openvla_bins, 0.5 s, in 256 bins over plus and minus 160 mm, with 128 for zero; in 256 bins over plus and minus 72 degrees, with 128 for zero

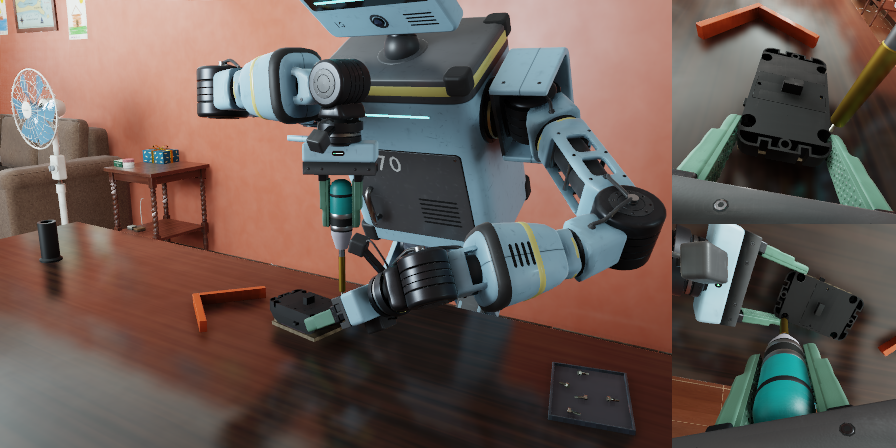R 9 -8 964, 1 97 26, -99 -3 15, 35. L -6 146 974, -62 34 70, 69 -18 70, 75. Base. Camera 414, -1 -97 -25

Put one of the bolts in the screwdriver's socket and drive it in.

128 131 129 128 128 128 0 128 128 128 128 128 128 150 128 128 128
